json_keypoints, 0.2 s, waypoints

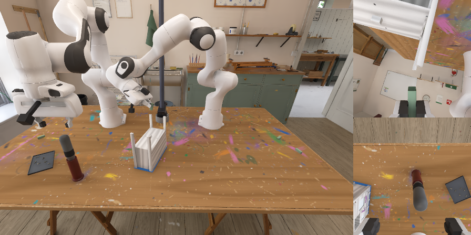R 607 -316 303, 0 0 -100, 0 -100 0, 80. L 304 -33 252, 33 78 -54, -94 22 -26, 8. Camera 1107 108 591, -89 0 -45, -1 100 1
{"right": {"points": [607.0, -316.0, 423.5, 606.8, -265.8, 303.5, 606.7, -365.8, 303.4]}, "left": {"points": [265.0, -126.2, 316.4, 290.8, -29.8, 248.4, 317.5, -36.0, 255.6]}}

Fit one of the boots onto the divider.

{"right": {"points": [607.0, -316.0, 423.5, 606.8, -265.9, 303.5, 606.8, -365.9, 303.4]}, "left": {"points": [263.5, -127.8, 296.9, 293.5, -31.5, 231.2, 312.4, -36.0, 236.3]}}
